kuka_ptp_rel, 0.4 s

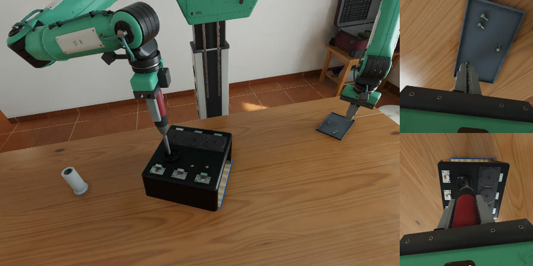R joints 53 52 -58 119 71 -101 -16, 492 -251 294, 1 0 -100, -97 26 -1, 36. L joints 35 76 -81 105 -118 50 -14, 376 464 37, 1 -3 -100, -79 -62 1, 2. Torso joints 783. Camera 963 -194 624, -74 7 -67, 16 98 -8

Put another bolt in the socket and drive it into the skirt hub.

R: PTP_REL {A1 8.88, A2 -5.59, A3 -7.05, A4 -1.60, A5 3.38, A6 -0.33, A7 6.40}
R: GRIP(0.4)
L: PTP_REL {A1 1.91, A2 -3.85, A3 2.17, A4 0.19, A5 14.64, A6 -2.82, A7 -13.51}
L: GRIP(0.0)
SET_torso({t1 1.5})
